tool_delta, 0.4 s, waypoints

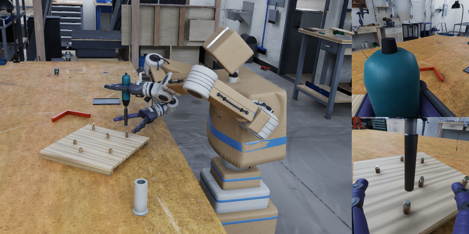R -180 595 1458, -77 20 -61, -62 0 78, 126, tips 0 -75 146, 0 74 147. L -232 434 1490, -91 5 40, 40 -1 91, 0, tips 0 -22 143, 0 -30 157. Base. Camera 1440, 2 35 94, 100 -5 0

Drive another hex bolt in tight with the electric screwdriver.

R500500500501500500500t500501500i500500500 L485496498511500500500t502465466i498556482 B500500499
